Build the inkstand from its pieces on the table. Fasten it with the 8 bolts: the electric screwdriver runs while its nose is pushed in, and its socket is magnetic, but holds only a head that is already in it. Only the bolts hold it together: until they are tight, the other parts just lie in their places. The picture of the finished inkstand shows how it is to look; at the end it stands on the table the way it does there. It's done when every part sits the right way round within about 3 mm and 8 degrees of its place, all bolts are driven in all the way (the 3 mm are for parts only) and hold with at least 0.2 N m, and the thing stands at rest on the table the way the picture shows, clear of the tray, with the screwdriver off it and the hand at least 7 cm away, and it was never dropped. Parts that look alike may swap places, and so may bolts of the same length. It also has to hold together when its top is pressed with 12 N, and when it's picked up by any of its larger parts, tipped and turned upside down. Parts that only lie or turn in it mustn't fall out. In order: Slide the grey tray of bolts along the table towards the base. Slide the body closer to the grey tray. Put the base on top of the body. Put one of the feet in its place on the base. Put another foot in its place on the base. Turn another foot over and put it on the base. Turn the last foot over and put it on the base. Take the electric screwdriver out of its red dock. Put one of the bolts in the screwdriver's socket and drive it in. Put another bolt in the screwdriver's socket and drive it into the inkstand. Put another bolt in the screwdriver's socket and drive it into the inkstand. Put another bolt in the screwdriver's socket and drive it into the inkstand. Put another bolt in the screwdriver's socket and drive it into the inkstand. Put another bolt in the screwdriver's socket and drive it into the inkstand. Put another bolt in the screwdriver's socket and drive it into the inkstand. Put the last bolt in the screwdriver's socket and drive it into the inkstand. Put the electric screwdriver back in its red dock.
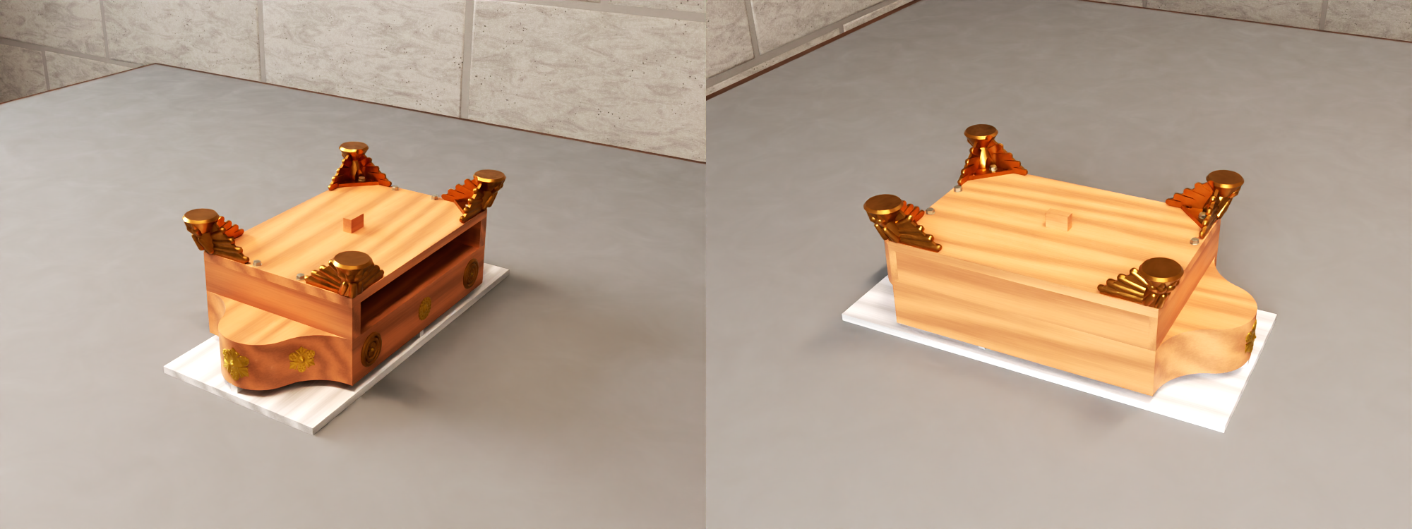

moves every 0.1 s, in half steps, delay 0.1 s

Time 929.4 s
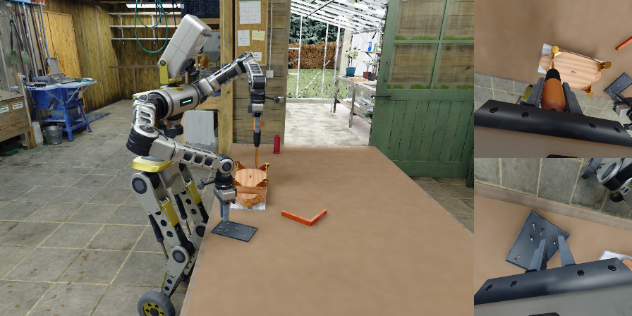C519 R489652524500600501463500593021e425569502 L523592617500600499493499400034e512519687

hold
hold
hold
hold
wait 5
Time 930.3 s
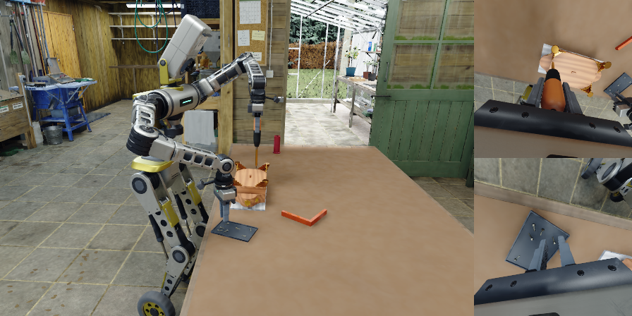C519 R489652524500600501463500593021e425569502 L523592617500600499493499400034e512519687

hold
hold
hold
hold
hold
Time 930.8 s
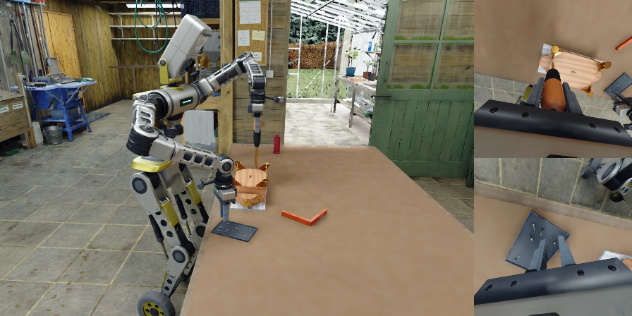C519 R489652524500600501463500593021e425569502 L523592617500600499493499400034e512519687

hold
hold
hold
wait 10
L500500500
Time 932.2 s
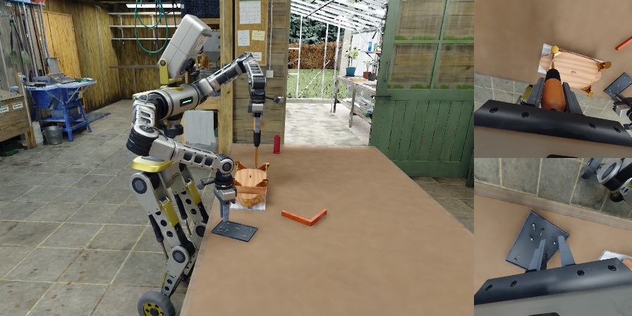C519 R489652524500600501463500593021e425569502 L523592617500600499493499400034e512519687

L500504502
L500506502
L500506500
L500504500
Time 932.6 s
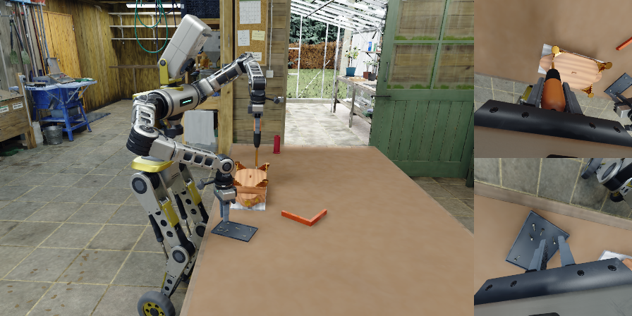C519 R489652524500600501463500593021e425569502 L524593617500600499493499400034e513519687

L500502500
L500502500
L500502500
hold
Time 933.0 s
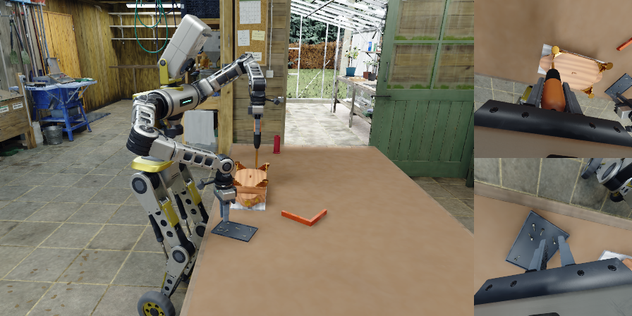C519 R489652524500600501463500593021e425569502 L524594617500600499493499400034e513520686

hold
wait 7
L500504500
L500510500
L498512500
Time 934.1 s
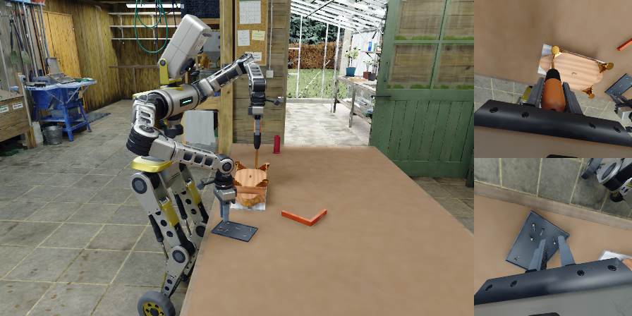C519 R488652524500600501463500593021e425569502 L524595617500600499493499400034e513520686

L500510500
L500514500
L500516500
L500514500
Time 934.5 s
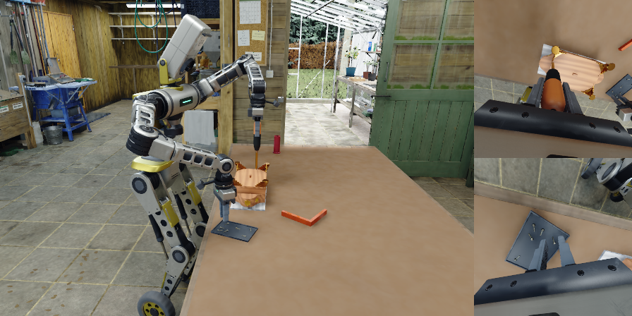C519 R488652524500600501463500593021e425569502 L524596617500600500493500400034e514521686

L500514500
L500516500
L500518500
hold
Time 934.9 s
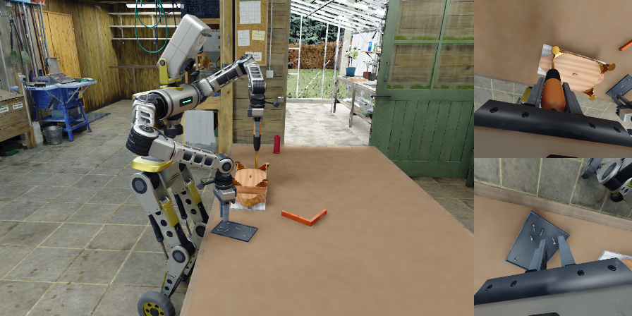C519 R488652524500600501463500593021e425569502 L523596617500600500493500400034e514521686

hold
hold
L500518502
hold
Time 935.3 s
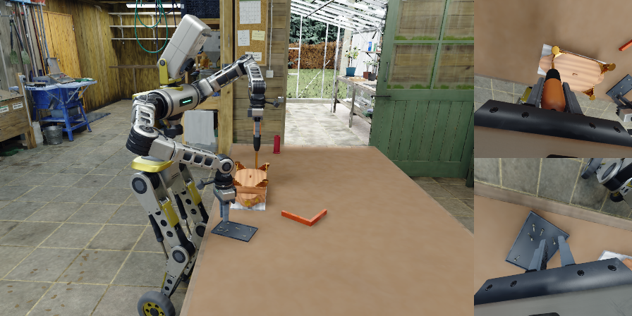C519 R488652524500600501463500593021e425569502 L523597617500600500493500400034e514521686

hold
L502518500500500500500e521544512
hold
L502518502
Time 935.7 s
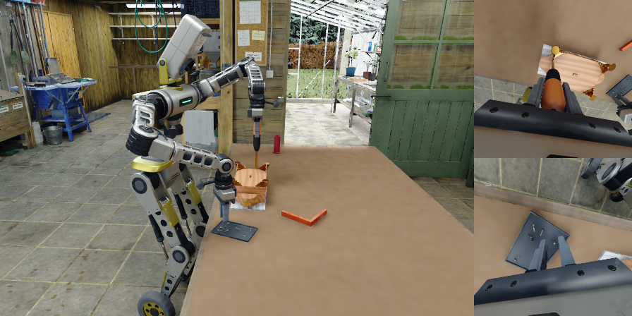C519 R488652524500600501463500593021e425569502 L523597617500600500493500400034e515524686

hold
hold
R502502500
L502518502
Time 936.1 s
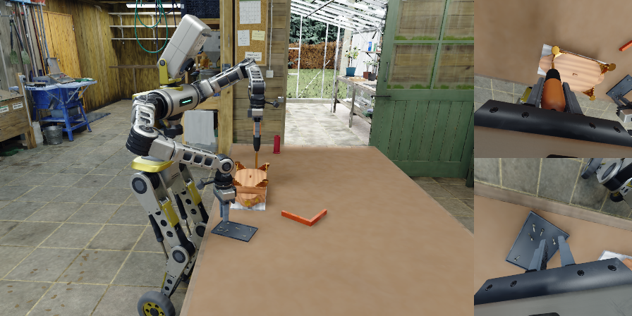C519 R488652524500600501463500593021e425569502 L523597617500600500493500400034e516526687

hold
L500518502
L500520502
hold
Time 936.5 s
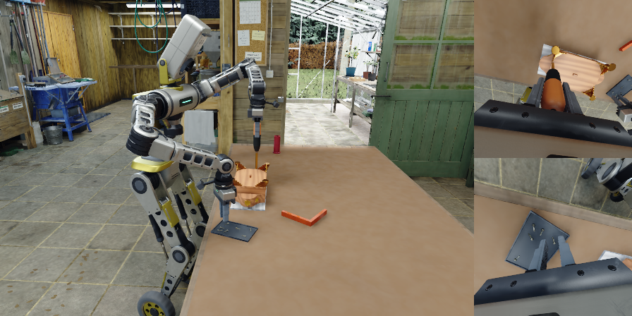C519 R488652524500600501463500593021e425569502 L523597617500600500493500400034e516526687

hold
hold
hold
hold
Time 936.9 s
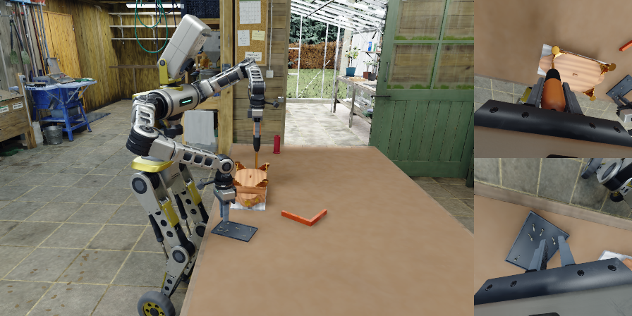C519 R488652524500600501463500593021e425569502 L523597617500600500493500400034e516526687

hold
hold
hold
hold
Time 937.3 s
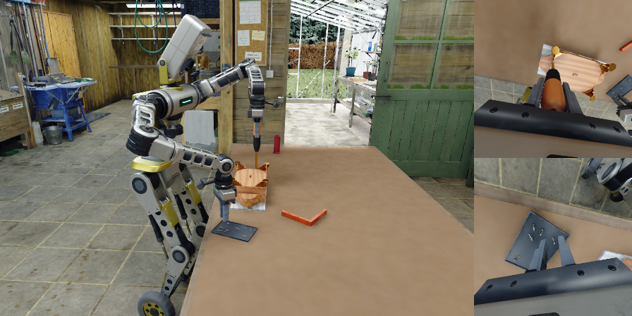C519 R488652524500600501463500593021e425569502 L523597617500600500493500400034e516526687

L502518502
R502506500500498502500 L502520502
R502522500498492502500e512502503
R502534500498490500491
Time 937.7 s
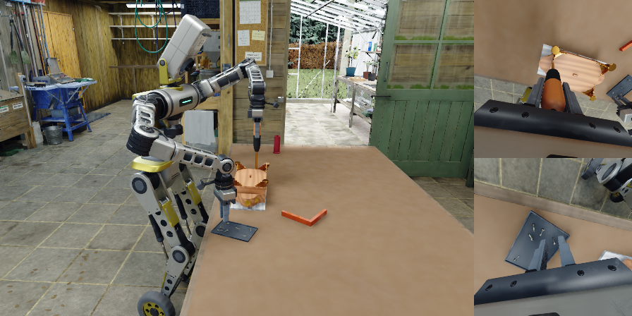C519 R489653524500600500462499592021e426570502 L523597617500600500493500400034e516526687

R504532498500492500500
R502524500
R500512500500498500500
hold
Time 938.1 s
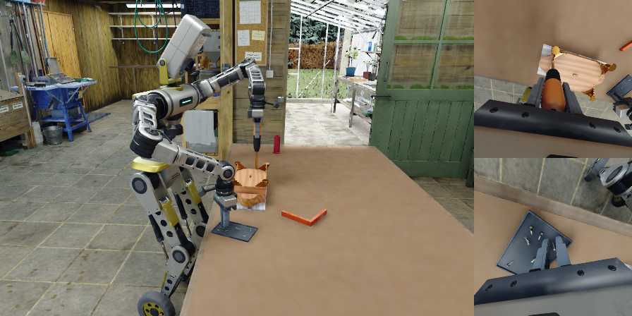C519 R489658524500600500457500590012e428571503 L523598617500600500493500400034e516526687

hold
R500502500500500502487
hold
L500520500
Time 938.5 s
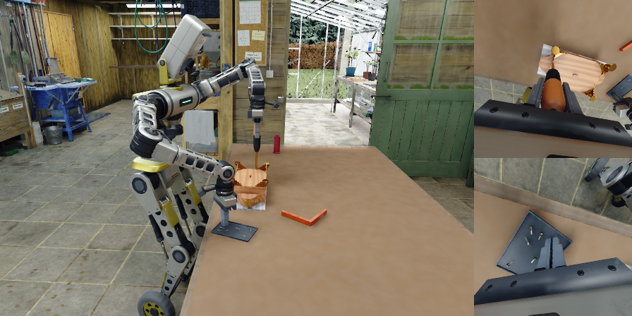C519 R489658524499600500457500590001e428571503 L523598617500600500493500400034e516526687

R500504498500500500500
hold
hold
hold
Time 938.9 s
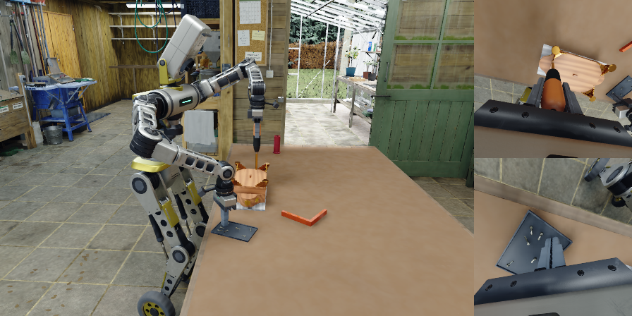C519 R489658524500600500457500590001e428571503 L523598617500600500494500400034e516526687

hold
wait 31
R502496498 L502514502
R502484498 L502504502
R504468502502498498500 L500492502
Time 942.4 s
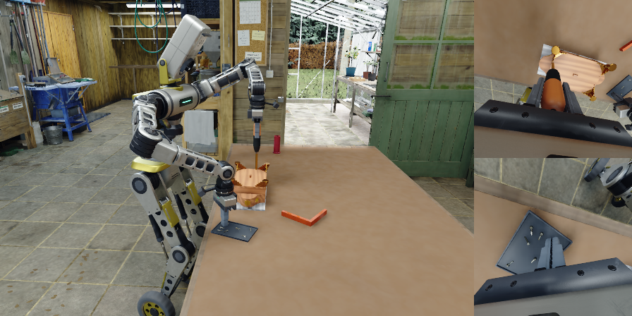C519 R489658524499600500457500590001e428571503 L523598617500600500493500400034e516526687

R505454510506492494500 L500480502
R509444517513484489500 L500464498498502500500
R518440531523472480500 L498436494496502500500
R523440540528462472500 L490436475484508503500
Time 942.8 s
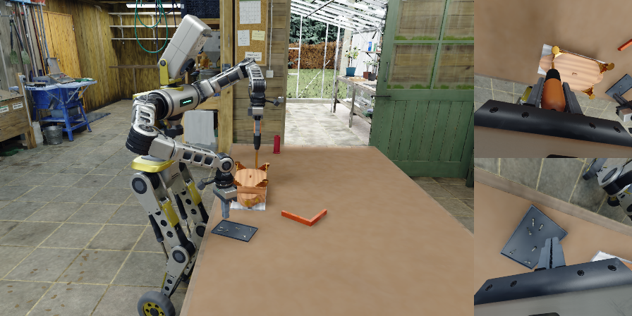C519 R490649525504600505451498587001e424568501 L524594617500600499493499400034e515525688

R523436544532458468500 L479454439462520507500
R522434547534456469500 L469478412447530512500
R522434547534456469500 L468492400441532514500
R521438543532460470500 L474500400441532512500e524558496
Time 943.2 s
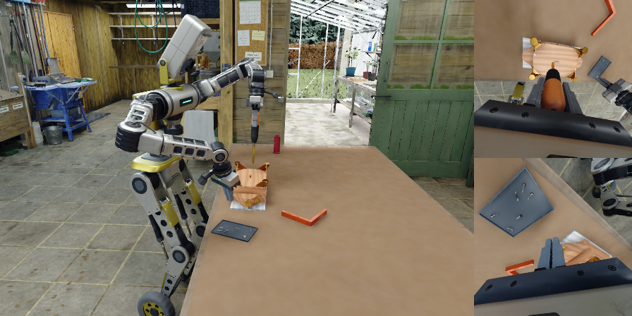C519 R495635535520593531426494567001e416566500 L519584606493597476480475405034e516527691

R517446535528464474500 L479506403445528512500
R515464533521472480500 L482512415457522509500
R515488533515480487500 L485520435470516506500
R512508529509488491500 L488522453482510503500
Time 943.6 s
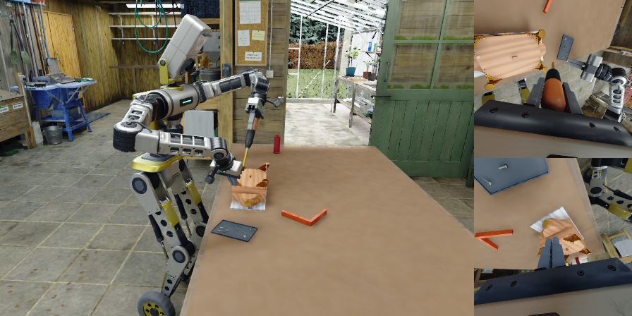C519 R499623543525580554411498545001e415566500 L515585585477580444467440428034e521540688

R508516521 L490520471
R505512512 L491514485
R500508506 L496506494498500500500
hold
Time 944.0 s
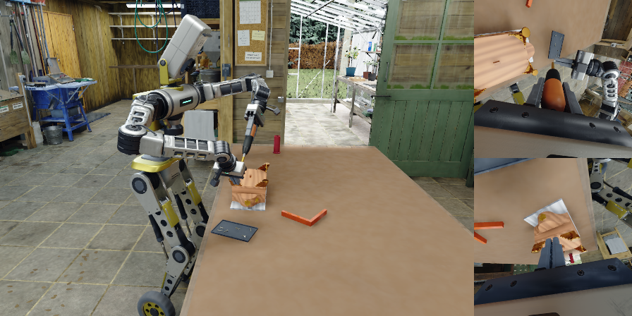C519 R501625548525577559408500540001e418568500 L513589578473575440464434434034e522544683

hold
hold
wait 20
R498498502
R495496508e500490498
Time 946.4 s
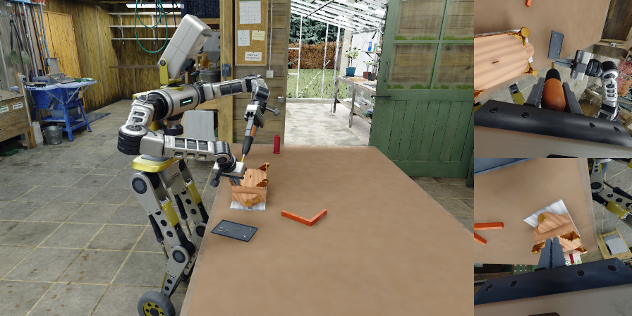C519 R501626548525577559408500540001e418568500 L512589578473575439464434434034e523545683

R497494512
R499492510
R500492506
hold
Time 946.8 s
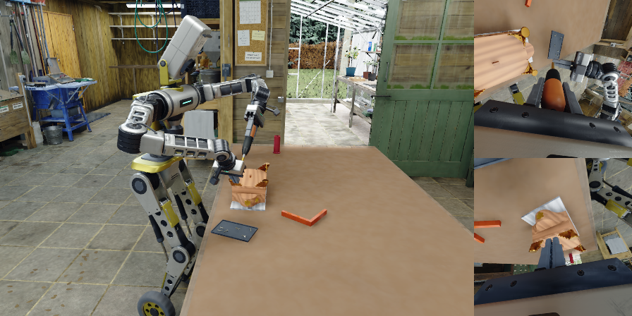C519 R500624550525577559408500540001e418567500 L512589578473575439464434434034e522545683

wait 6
R500498502
R500496504
R502494506
R502492506
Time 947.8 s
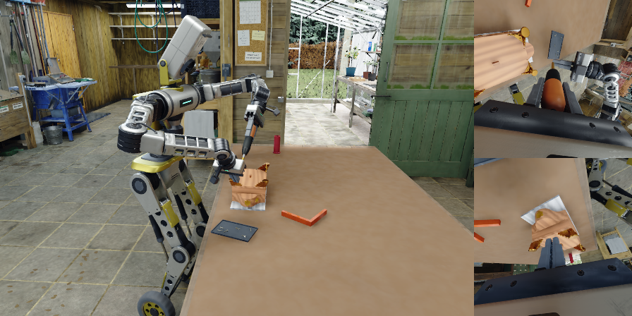C519 R500624551525577559408500540001e418567500 L512589578473575439464434434034e522545683

R502492506
R503490508 L500500500
R503490510
R503488510
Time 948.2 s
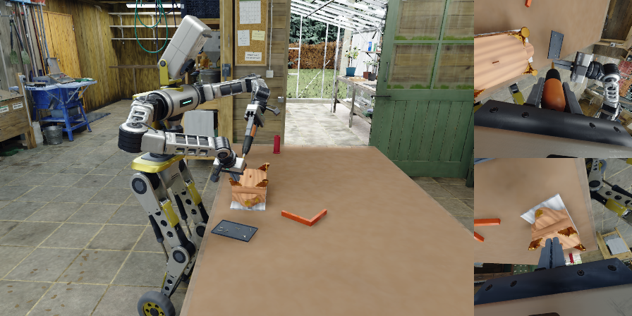C519 R501623551525578558409500540001e419566500 L513589578473575439464434434034e522545684

R505486512
R505488512
R505492510
hold
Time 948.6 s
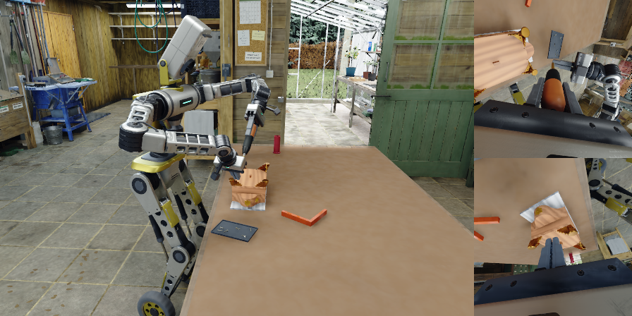C519 R501622552525578558409499540001e419566500 L513589579473575439464434434034e522545684

hold
hold
hold
R500496502
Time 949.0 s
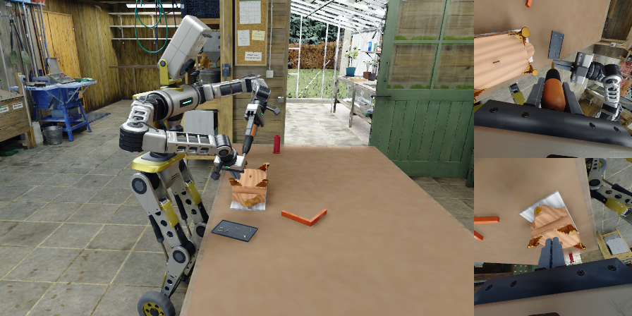C519 R501622552525578558409500540001e419566500 L513589578473575439464434434034e522545684

R500500500
R500504498
R500504498
hold
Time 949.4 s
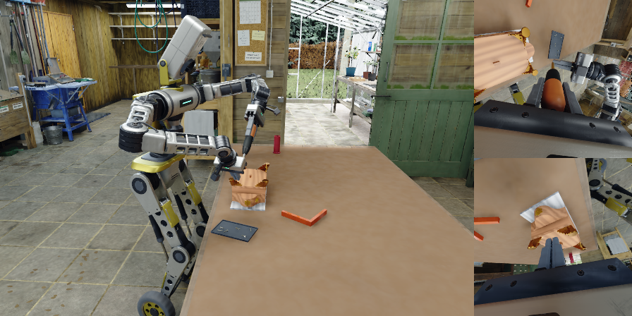C519 R501622552525577558408500540001e419567500 L513589578473575439464434434034e522545684

R498500500
hold
hold
hold
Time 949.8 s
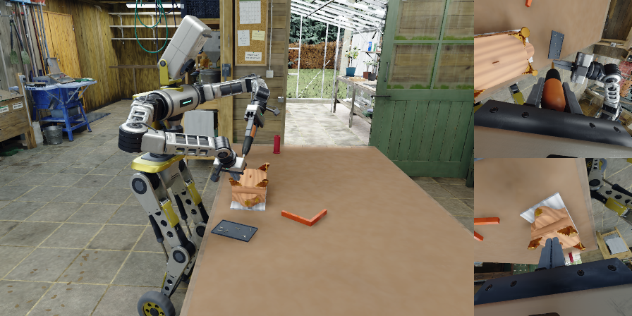C519 R501623552525577559408500540001e418567500 L512589578473575439464434434034e522545683

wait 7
R500502502500500500515
hold
R500500500
hold
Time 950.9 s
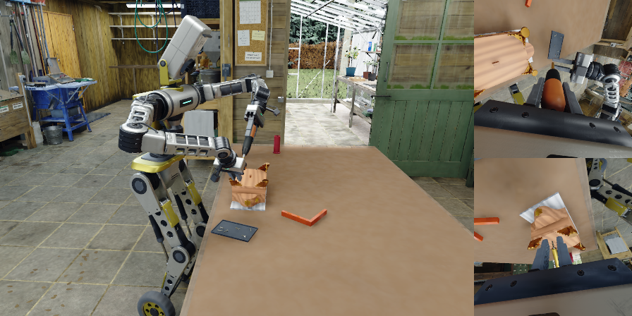C519 R501623552525577559408500540015e419567500 L512590578473575439464434434034e522545683

hold
R500500500
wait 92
R498496498 L500496502
R495486486500498500500 L503490508
R492480475496492498500 L505482520502498500500
R493502464486472495500 L503478540514492497500e490462521
